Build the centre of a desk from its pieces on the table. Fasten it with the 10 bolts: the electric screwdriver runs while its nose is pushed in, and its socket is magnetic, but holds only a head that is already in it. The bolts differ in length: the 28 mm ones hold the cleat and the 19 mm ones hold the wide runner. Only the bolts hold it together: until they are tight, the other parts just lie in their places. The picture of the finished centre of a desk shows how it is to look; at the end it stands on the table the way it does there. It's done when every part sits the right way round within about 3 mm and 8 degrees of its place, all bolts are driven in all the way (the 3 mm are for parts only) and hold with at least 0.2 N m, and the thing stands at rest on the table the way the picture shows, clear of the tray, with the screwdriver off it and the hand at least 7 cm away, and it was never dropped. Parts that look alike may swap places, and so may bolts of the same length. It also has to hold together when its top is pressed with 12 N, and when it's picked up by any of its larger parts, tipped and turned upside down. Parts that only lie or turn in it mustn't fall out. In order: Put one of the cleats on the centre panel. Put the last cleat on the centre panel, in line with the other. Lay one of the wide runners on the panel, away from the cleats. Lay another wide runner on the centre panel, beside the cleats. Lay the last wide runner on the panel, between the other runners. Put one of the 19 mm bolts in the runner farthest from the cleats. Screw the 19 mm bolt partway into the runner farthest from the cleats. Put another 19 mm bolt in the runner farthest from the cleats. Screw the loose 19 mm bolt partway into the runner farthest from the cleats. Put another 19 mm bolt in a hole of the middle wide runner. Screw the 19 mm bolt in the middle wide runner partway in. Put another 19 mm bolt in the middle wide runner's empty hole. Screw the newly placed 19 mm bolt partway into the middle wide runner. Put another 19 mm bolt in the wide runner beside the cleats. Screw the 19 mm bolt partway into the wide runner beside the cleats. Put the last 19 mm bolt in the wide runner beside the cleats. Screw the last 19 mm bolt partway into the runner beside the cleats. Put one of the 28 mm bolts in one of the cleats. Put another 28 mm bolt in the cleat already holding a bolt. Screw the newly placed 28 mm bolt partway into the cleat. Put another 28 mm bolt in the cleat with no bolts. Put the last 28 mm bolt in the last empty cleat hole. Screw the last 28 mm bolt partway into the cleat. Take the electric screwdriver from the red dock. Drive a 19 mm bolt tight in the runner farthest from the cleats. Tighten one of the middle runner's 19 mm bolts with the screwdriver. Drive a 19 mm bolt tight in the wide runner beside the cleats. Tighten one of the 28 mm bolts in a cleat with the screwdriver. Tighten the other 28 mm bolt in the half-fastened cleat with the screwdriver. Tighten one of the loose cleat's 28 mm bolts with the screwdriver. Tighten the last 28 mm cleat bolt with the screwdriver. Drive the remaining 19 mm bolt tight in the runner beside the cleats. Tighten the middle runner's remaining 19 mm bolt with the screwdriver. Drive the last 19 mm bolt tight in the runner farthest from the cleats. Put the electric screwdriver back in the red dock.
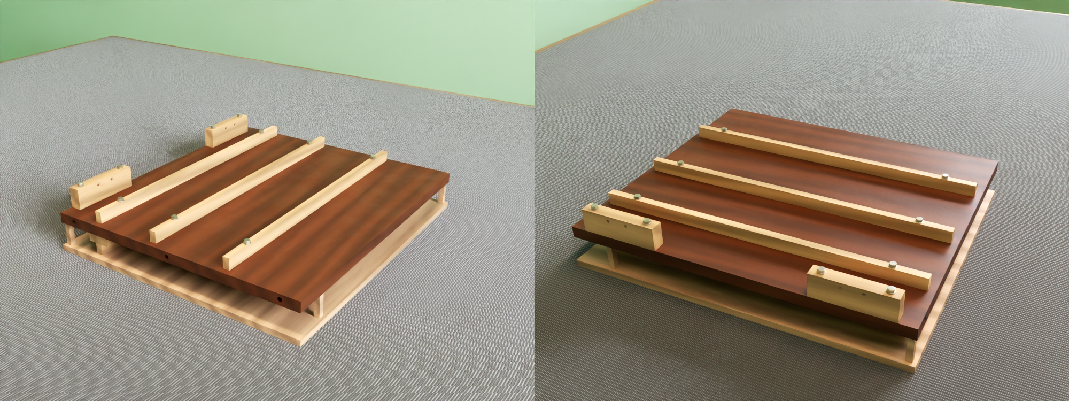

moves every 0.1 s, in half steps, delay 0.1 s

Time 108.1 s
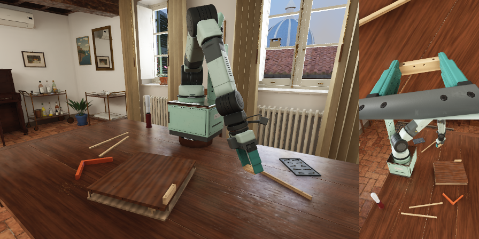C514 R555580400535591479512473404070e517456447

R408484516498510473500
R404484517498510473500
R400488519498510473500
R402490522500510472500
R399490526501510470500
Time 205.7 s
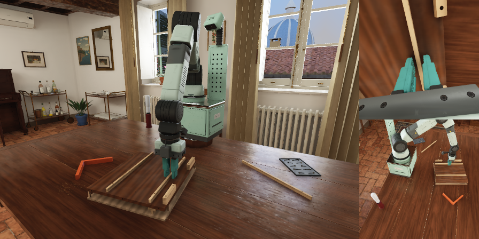C514 R488590405499600501593501464023e503461444

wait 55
R500498500
R500494500
R502488499
R511476500500498500500
R524466502500494500500
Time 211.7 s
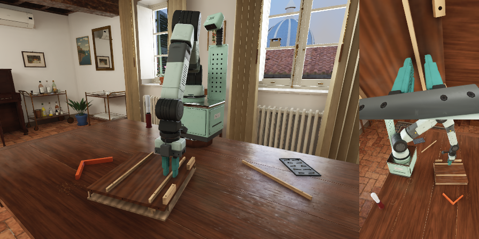C514 R489588405499600501593501464023e503460444

R543464501500488500500
R562464500500484500500
R582468501500480500500
R595474502500476500500
R598482504500474500500
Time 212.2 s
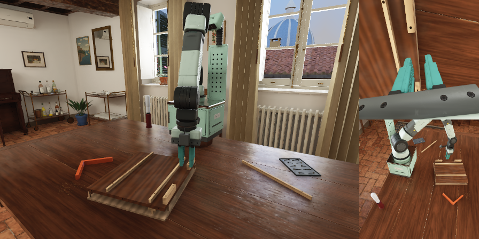C514 R505579405499600500598501478023e513452449

R603486506502474499500
R602490508502476499500
R602492510500476500500
R600498515500474500500
R599504518499476498500
